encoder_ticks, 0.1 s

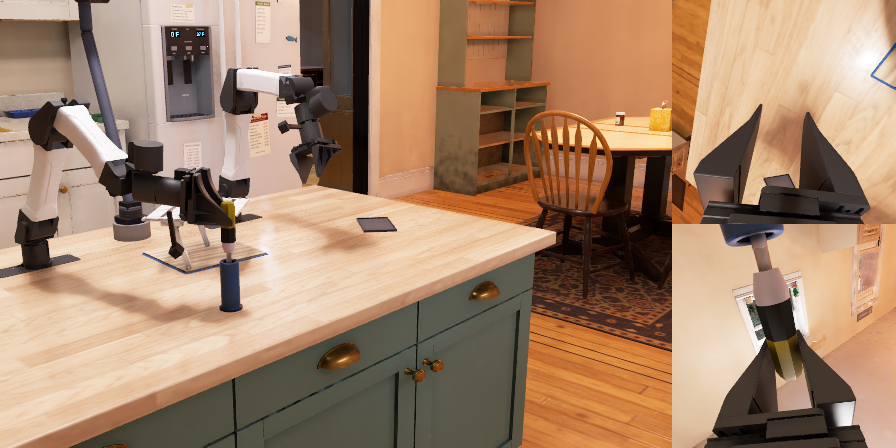R joints 7 25 99 -28 62 -2, 634 -152 186, 82 57 -10, -57 82 1, 27. L joints 1 8 85 60 83 102, 480 226 204, 44 -14 -89, -89 -19 -41, 45. Camera 1772 -1031 548, -67 70 -25, 72 69 0
2127,2335,3178,1727,2754,2020,27,2062,2144,3014,2731,2987,3210,45

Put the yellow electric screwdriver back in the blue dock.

2127,2343,3193,1710,2754,2020,17,2062,2144,3014,2731,2987,3210,45
